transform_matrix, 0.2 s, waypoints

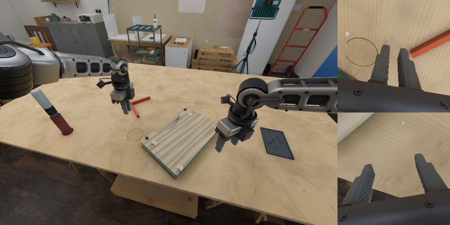R 398 -177 102, -2 0 -100, 47 -88 -1, 60. L 572 233 85, -4 3 -100, 98 -17 -4, 14. Base. Head 4 42. Camera 123 6 487, 74 5 -67, 7 -100 0
right matrix: 0.882 0.470 -0.018 0.398 0.470 -0.883 0.000 -0.177 -0.016 -0.009 -1.000 0.102; gripper: 0.060
left matrix: 0.173 0.984 -0.036 0.572 0.985 -0.172 0.031 0.233 0.024 -0.041 -0.999 0.085; gripper: 0.014
base: 0.000 0.000 0.000
head: 0.069 0.732

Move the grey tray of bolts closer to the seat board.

right matrix: 0.934 0.358 -0.013 0.422 0.358 -0.934 -0.001 -0.223 -0.012 -0.004 -1.000 0.104; gripper: 0.065
left matrix: 0.172 0.984 -0.038 0.572 0.985 -0.170 0.030 0.234 0.023 -0.043 -0.999 0.083
head: 0.067 0.733
